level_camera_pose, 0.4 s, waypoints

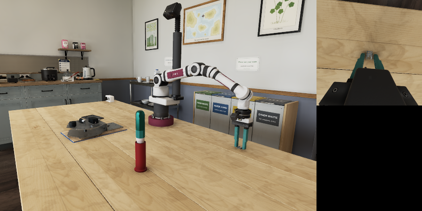R 388 362 890, 1 100 -1, 61 -1 -80, 28. Camera 377, 0 19 98, 100 -1 0
R597590472501600499561499420028

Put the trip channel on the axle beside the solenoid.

R597590472501600499560499420024
